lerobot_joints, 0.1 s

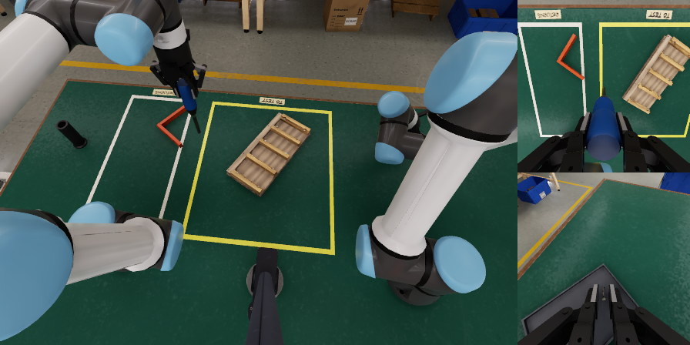R joints -6 24 135 183 126 54, 540 -480 43, 25 -62 -74, -93 -38 0, 14. L joints 6 -17 110 93 90 6, 409 251 309, 0 0 -100, 0 -100 0, 35. Camera -96 7 845, 47 5 -88, 11 -99 0
{"right_j1.pos": -6.2, "right_j2.pos": 24.4, "right_j3.pos": 135.2, "right_j4.pos": 182.9, "right_j5.pos": 126.2, "right_j6.pos": 54.1, "right_grip.pos": 16, "left_j1.pos": 5.6, "left_j2.pos": -17.4, "left_j3.pos": 110.3, "left_j4.pos": 92.9, "left_j5.pos": 89.9, "left_j6.pos": 5.7, "left_grip.pos": 41}

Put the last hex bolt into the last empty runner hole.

{"right_j1.pos": -8.3, "right_j2.pos": 23.4, "right_j3.pos": 134.4, "right_j4.pos": 182.3, "right_j5.pos": 125.4, "right_j6.pos": 51.8, "right_grip.pos": 11, "left_j1.pos": 5.7, "left_j2.pos": -17.2, "left_j3.pos": 109.9, "left_j4.pos": 92.5, "left_j5.pos": 90.0, "left_j6.pos": 5.8, "left_grip.pos": 23}
